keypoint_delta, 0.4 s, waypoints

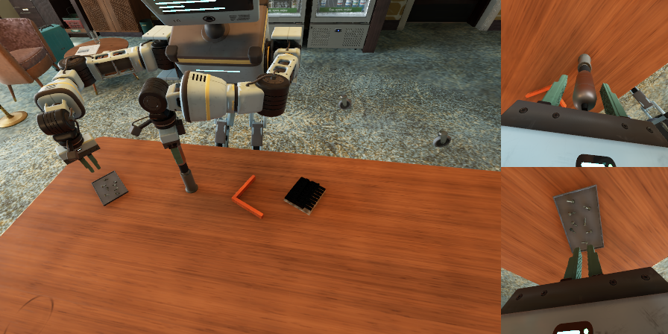R -614 619 580, 0 100 0, -74 0 -67, 12. L -265 524 542, -1 100 0, -32 0 95, 62. Base. Camera 717, -4 74 67, 100 5 0

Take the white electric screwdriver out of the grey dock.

R500500500500500500500500500 L500518500516500505485500497 B500500500
